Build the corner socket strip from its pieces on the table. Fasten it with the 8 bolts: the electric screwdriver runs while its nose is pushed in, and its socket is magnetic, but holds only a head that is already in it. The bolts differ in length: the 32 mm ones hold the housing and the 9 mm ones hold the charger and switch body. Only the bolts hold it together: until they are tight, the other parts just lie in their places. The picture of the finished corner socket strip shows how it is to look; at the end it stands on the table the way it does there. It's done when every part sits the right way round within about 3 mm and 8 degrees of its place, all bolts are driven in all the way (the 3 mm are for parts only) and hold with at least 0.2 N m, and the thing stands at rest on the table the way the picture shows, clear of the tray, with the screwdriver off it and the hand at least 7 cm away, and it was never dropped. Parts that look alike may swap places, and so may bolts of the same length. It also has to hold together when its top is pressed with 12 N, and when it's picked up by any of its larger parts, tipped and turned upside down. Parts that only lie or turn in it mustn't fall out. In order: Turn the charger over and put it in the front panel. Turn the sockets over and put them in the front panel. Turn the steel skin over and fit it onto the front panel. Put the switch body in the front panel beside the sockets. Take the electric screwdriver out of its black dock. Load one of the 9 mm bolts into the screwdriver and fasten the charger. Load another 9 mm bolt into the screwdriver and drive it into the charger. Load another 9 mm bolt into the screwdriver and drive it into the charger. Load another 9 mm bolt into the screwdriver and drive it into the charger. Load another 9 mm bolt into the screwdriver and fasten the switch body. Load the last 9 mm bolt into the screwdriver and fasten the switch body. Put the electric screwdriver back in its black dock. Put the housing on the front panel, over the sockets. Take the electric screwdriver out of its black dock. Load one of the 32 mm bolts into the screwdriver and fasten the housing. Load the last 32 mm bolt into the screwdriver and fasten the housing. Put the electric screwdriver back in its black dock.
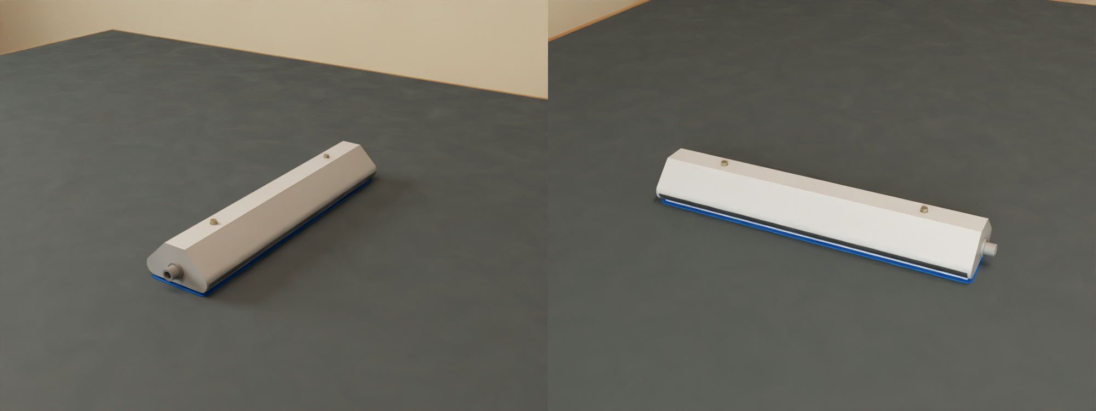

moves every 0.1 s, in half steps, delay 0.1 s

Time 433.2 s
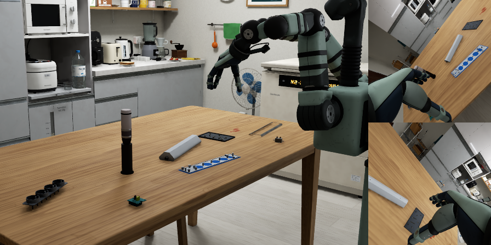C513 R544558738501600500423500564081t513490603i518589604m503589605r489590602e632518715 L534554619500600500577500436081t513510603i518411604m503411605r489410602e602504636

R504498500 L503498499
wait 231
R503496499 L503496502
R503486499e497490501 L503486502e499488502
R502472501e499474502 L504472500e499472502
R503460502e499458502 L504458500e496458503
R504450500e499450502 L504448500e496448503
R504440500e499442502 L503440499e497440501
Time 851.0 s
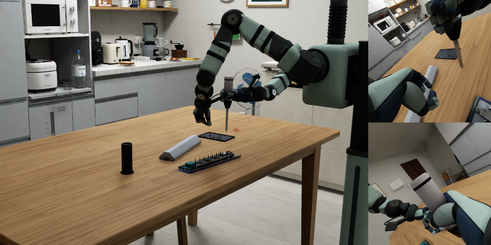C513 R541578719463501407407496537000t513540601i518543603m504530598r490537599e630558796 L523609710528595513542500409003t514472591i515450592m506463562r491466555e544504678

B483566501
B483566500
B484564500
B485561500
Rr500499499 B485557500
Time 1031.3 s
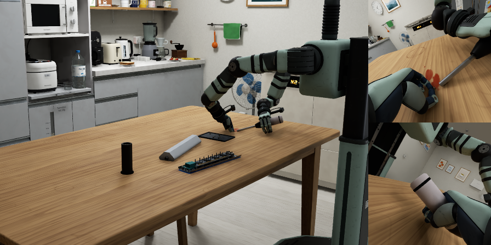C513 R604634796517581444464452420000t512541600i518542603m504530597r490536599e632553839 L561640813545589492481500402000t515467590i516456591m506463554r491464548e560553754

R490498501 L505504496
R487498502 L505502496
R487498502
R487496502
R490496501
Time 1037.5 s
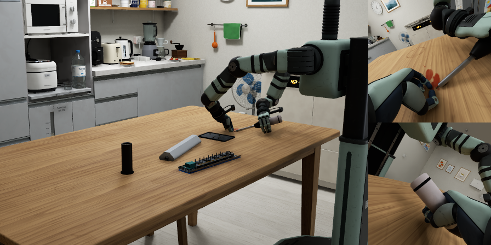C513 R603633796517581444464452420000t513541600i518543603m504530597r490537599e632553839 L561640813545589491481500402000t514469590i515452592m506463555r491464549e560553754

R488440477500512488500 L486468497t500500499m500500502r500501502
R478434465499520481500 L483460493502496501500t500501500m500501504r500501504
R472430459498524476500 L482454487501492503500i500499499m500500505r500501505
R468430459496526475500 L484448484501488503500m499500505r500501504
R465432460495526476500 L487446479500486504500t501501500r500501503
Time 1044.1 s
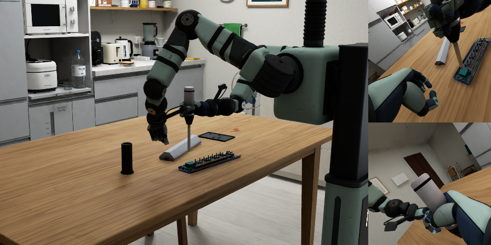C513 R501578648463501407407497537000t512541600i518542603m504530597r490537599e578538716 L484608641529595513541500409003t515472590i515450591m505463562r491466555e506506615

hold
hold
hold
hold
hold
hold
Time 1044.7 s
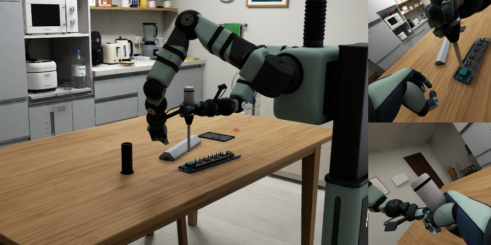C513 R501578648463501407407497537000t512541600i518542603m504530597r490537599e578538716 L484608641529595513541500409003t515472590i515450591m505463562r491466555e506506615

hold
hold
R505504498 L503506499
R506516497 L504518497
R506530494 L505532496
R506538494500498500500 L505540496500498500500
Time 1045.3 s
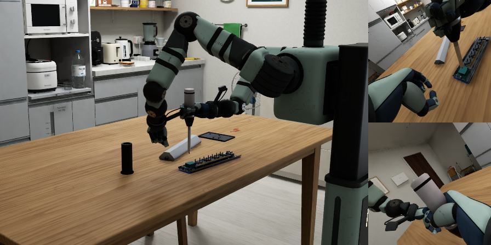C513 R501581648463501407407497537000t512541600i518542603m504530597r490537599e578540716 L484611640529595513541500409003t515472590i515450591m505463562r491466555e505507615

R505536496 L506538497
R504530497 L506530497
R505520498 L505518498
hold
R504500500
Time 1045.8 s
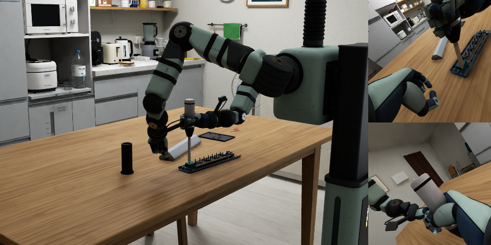C513 R502589647464500407407497536000t512541600i518542603m504530597r490537599e577548714 L485619640529595513542500409003t515472590i515450591m505463562r491466555e501514615

hold
hold
hold
hold
L503498499
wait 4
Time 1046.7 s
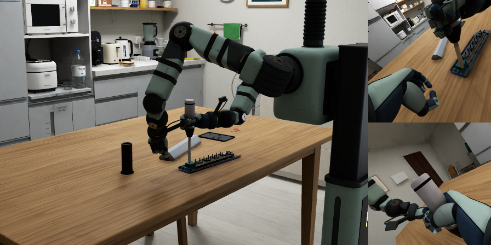C513 R502590647464500407407497536000t512541600i518542603m504530597r490537599e577548714 L485619640529595513542500409003t515472590i515450591m505463562r491466555e501514615

hold
hold
hold
hold
hold
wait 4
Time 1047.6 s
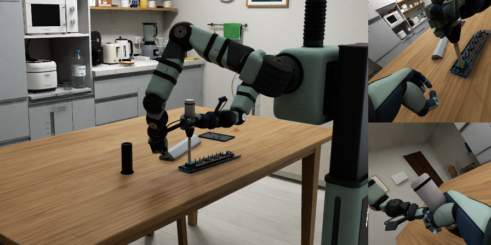C513 R502590647464500407407497536000t512541600i518542603m504530597r490537599e577548714 L485619640529595513542500409003t515472590i515450591m505463562r491466555e501514615

hold
hold
hold
hold
hold
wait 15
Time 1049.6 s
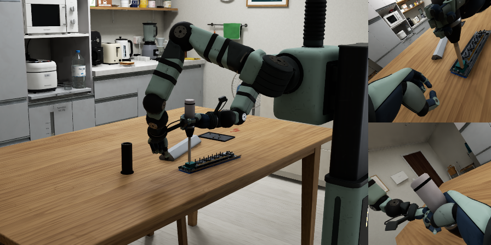C513 R502590647464500407407497536000t512541600i518542603m504530597r490537599e577548714 L485619640529595513542500409003t515472590i515450591m505463562r491466555e501514615

hold
hold
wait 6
R502498501
R502500501
R502504501
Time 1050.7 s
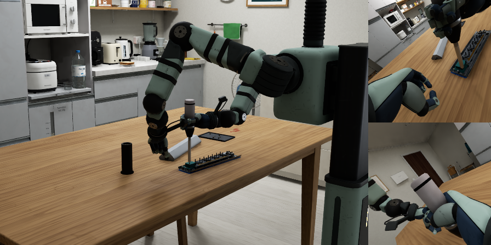C513 R502590647464500407407497536000t512541600i518542603m504530597r490537599e577548714 L485619640529595513542500409003t515472590i515450591m505463562r491466555e501514615

R502506501
R503510499
R503510499
R503510499
R503510499
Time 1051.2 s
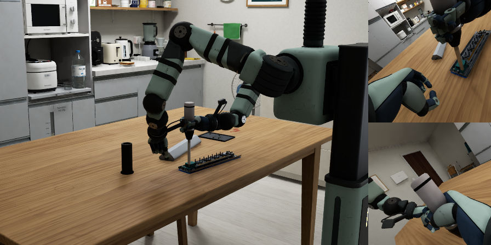C513 R501592647464500407407497536000t512541600i518542603m504530597r490537599e577551713 L485619640529595513542500409003t515472590i515450591m505463562r491466555e501514615

R504510500
R504506500
R503504499
hold
hold
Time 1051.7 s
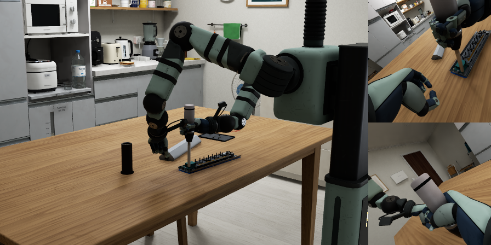C513 R501594647464500407407497536000t513541600i518542603m504530597r490537599e577552713 L485619640529595513542500409003t515472590i515450591m505463562r491466555e501514615

hold
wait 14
R503498502
R503496502
R503494502
hold
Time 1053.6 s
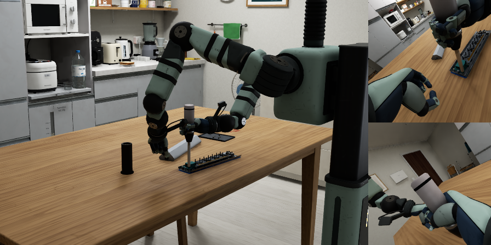C513 R501594647464501407407497536000t513541600i518542603m504530597r490537599e577552713 L485619640529595513542500409003t515472590i515450591m505463562r491466555e501514615

R503496502
hold
hold
R503500499
R503502499
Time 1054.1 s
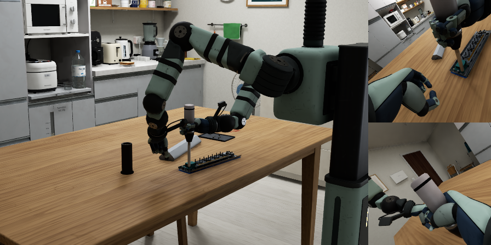C513 R501594647464501407407497536000t512541600i518542603m504530597r490537599e577552713 L485619640529595513542500409003t515472590i515450591m505463562r491466555e501514615

hold
R504500500
R504500500
R503500499
hold
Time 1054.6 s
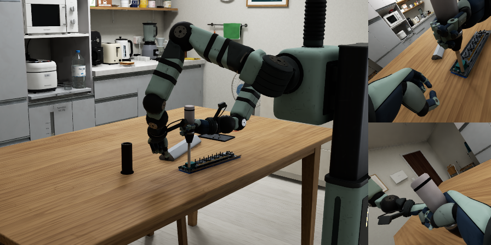C513 R501595647464500407407497536000t512541600i518542603m504530597r490537599e577553713 L485619640529595513542500409003t515472590i515450591m505463562r491466555e501514615

R503498499
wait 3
R503498502
hold
R503500499
R503500499
R503500499
hold
hold
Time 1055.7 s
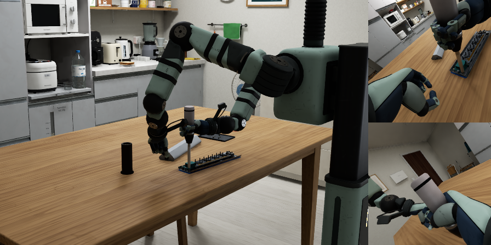C513 R501596647464501407407497536000t513541600i518542603m504530597r490537599e577554713 L485619640529595513542500409003t515472590i515450591m505463562r491466555e501514615

hold
R504500500
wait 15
R502502501
R502504501
R503504499
hold
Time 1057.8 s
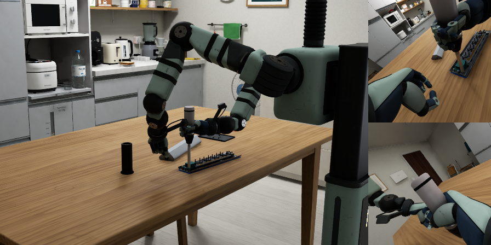C513 R501596647464501407407497536000t513541600i518543603m504530597r490537599e577554713 L485619640529595513542500409003t515472590i515450591m505463562r491466555e501514615

R504504500
hold
R503504502
R502504501
hold
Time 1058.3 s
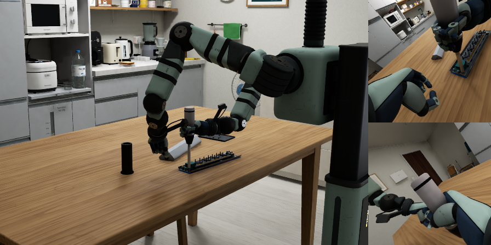C513 R501596647464501407407497536000t513541600i518543603m504530597r490537599e577554713 L485619640529595513542500409003t515472590i515450591m505463562r491466555e501514615

R503504499
hold
R504506500
hold
hold
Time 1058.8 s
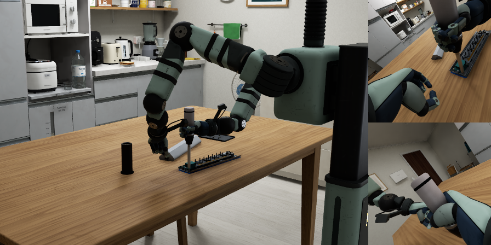C513 R501597647464501407407497536000t513541600i518543603m504530597r490537599e577554712 L485619640529595513542500409003t515472590i515450591m505463562r491466555e501514615

hold
hold
hold
hold
R502506501
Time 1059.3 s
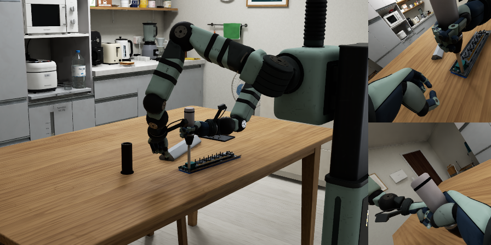C513 R501597647464501407407497536000t513541600i518543603m504530597r490537599e577554712 L485619640529595513542500409003t515472590i515450591m505463562r491466555e501514615

hold
R504504500
hold
R503504502
hold
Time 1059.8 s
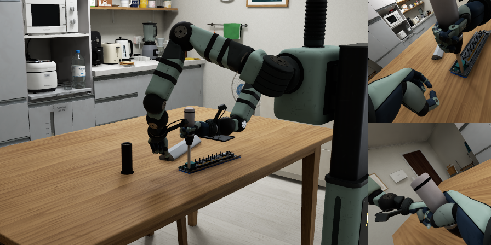C513 R501597647464501407407497536000t513541600i518543603m504530597r490537599e577554712 L485619640529595513542500409003t515472590i515450591m505463562r491466555e501514615

R503506499
hold
hold
R503504502
hold
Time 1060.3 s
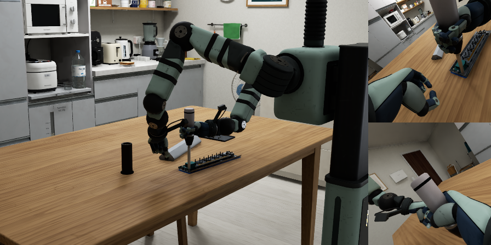C513 R501598647464501407407497536000t513541600i518543603m504530597r490537599e577555712 L485619640529595513542500409003t515472590i515450591m505463562r491466555e501514615

hold
hold
R503506502
hold
hold
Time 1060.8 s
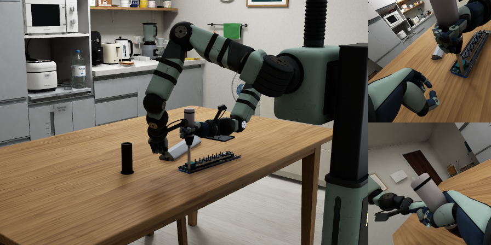C513 R501598647464501407407497536000t513541600i518543603m504530597r490537599e577555712 L485619640529595513542500409003t515472590i515450591m505463562r491466555e501514615

R503504499
hold
hold
hold
hold
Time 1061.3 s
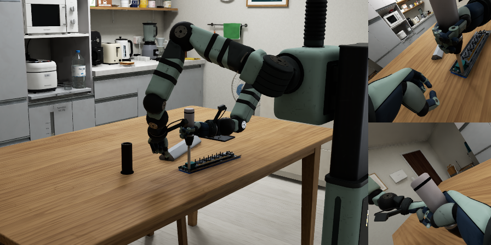C513 R501598647464501407407497536000t513541600i518543603m504530597r490537599e577555712 L485619640529595513542500409003t515472590i515450591m505463562r491466555e501514615

hold
Re493504492
hold
R503500502
R504494500
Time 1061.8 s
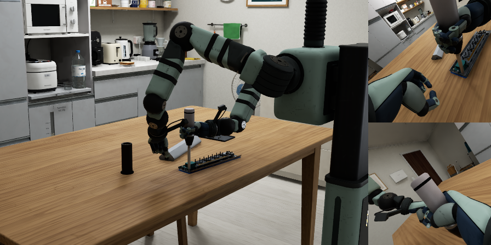C513 R501598647464502407407497536000t513541600i518543603m504530597r490537599e576554711 L485619640529595513542500409003t515472590i515450591m505463562r491466555e501515615

R503492499
R503492499
R503490499
R503486499
R503482499
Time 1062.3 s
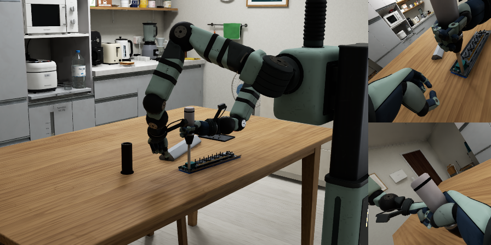C513 R501597647464502407407498536000t512541600i518542603m504530597r490537599e576553712 L485619640529595513542500409003t515472590i515450591m505463562r491466555e501514615

hold
R503492502
hold
hold
R503496499
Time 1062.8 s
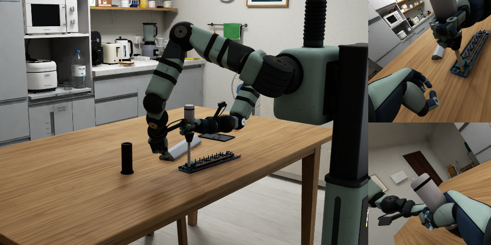C513 R501594647464501407407497536000t512541600i518542603m504530597r490537599e576552712 L485619640529595513542500409003t515472590i515450591m505463562r491466555e501514615

hold
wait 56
R503490499
R503470499
R502454501
R503450502
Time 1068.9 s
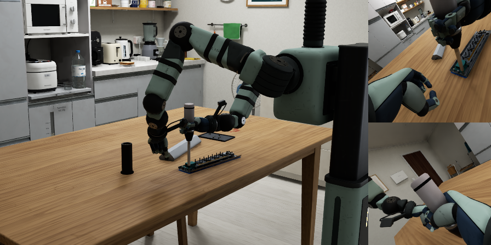C513 R501592647464500407407498536000t512541600i518542603m504530597r490537599e576549712 L485619640529595513542500409003t515472590i515450591m505463562r491466555e501514615

R504460500
R504478500
hold
hold
hold
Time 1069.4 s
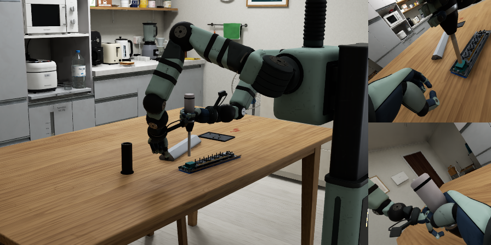C513 R501585647464501407407497536000t512541600i518542603m504530597r490537599e577543714 L485619640529595513542500409003t515472590i515450591m505463562r491466555e501514615

hold
B501499500
B502494500
B505487500
R505496503 B509479500
B512472499
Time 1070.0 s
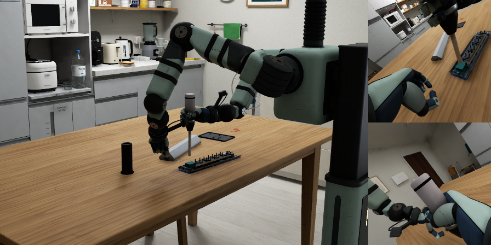C513 R502585649464501407407497536000t512541600i518542603m504530597r490537599e577543716 L485619641529595513542500409003t515472590i515450591m505463562r491466555e502514617

B514465499
B517459500
B520454500
B522449499
B523444499
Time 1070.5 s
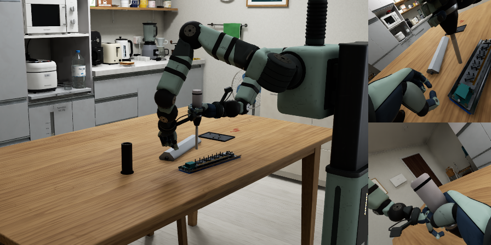C513 R509584672464500407407497536000t512541600i518542603m504530597r490537599e584543736 L493619665529595513542500409003t515472590i515450591m505463562r491466555e509514637

B525440499
B526437499
B527434499
B528433500
B529432500
